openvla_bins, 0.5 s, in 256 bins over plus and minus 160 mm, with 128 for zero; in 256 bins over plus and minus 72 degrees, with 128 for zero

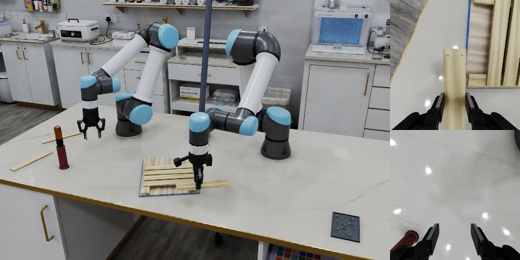R -516 26 1922, -2 93 36, 95 -9 30, 57. L 11 207 1544, -2 87 49, -12 -49 86, 36. Camera 905, -2 -91 -41

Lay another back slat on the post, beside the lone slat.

40 139 112 129 162 140 169 45 122 150 131 132 129 89
